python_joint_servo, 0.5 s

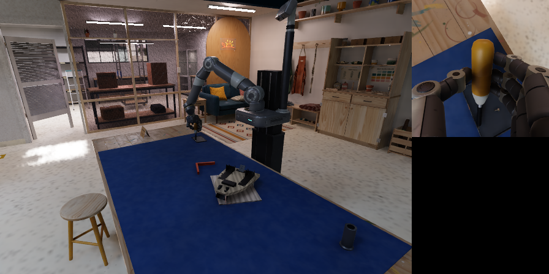R joints 59 52 0 101 -78 42 -159, 228 -578 88, -39 -41 -82, -82 56 11, 28, tips 0 -24 174, 30 27 178, 0 27 178, -30 27 178. Torso joints 819. Base. Camera 1134 1188 690, -47 -82 -33, -86 50 -2
arm.servo_j([1.037, 0.910, 0.002, 1.771, -1.366, 0.735, -2.768])
arm.gripper.move(0.028)
arm.move_thumb(0.000, -0.024, 0.174)
arm.move_index(0.030, 0.027, 0.178)
arm.move_middle(0.000, 0.027, 0.178)
arm.move_ring(-0.030, 0.027, 0.178)
torso.move(0.819)
base.move(0.000, 0.000, 0.000)

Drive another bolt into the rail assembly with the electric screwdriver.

arm.servo_j([1.002, 0.884, -0.006, 1.831, -1.383, 0.728, -2.707])
arm.gripper.move(0.014)
arm.move_thumb(0.000, 0.000, 0.163)
arm.move_index(0.030, 0.013, 0.174)
arm.move_middle(0.000, 0.014, 0.174)
arm.move_ring(-0.030, 0.015, 0.174)
